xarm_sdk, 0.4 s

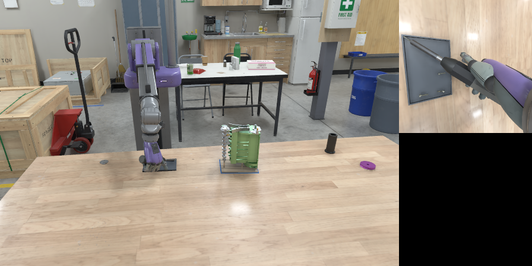R 801 35 36, -28 -51 -82, 65 53 -55, 0, tips 65 96 79, 21 44 89, 5 35 82, -11 32 77, -27 41 73. Base. Camera 1833 150 659, -90 9 -42, 11 99 -1
arm.set_servo_cartesian([800.9, 34.5, 36.4, -146.2, 10.6, 136.1])
arm.set_gripper_position(0)
arm.move_thumb(65.2, 96.3, 78.9)
arm.move_index(21.3, 43.6, 88.6)
arm.move_middle(4.7, 34.9, 82.0)
arm.move_ring(-10.7, 31.5, 76.8)
arm.move_little(-27.5, 40.5, 73.1)
base.move(0.0, 0.0, 0.0)

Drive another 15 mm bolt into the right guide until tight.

arm.set_servo_cartesian([808.9, 41.7, 31.9, -158.8, 10.0, 140.4])
arm.move_thumb(64.4, 96.1, 79.8)
arm.move_index(21.3, 42.0, 84.4)
arm.move_middle(4.8, 34.7, 77.8)
arm.move_ring(-10.7, 31.0, 72.4)
arm.move_little(-27.4, 40.2, 71.4)
base.move(0.0, 0.1, 0.0)
